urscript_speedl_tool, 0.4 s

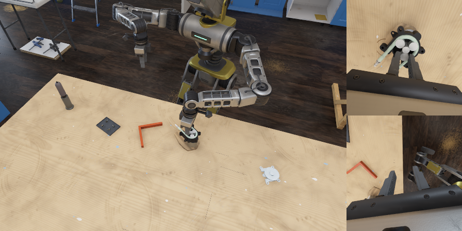R -163 754 1012, 0 100 0, 12 0 99, 40. L 68 896 665, -1 100 -1, -37 -1 -93, 19. Base. Camera 1002, 0 76 65, 100 1 0

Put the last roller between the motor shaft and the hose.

speedl(in_tool([0.000, 0.000, 0.000, 0.00, 0.00, 0.00]), a=5) # right
rq_move(161) # right
speedl(in_tool([0.001, 0.001, 0.012, 0.00, 0.00, 0.00]), a=5) # left
rq_move(229) # left
set_base([0.000, 0.000, 0.000])
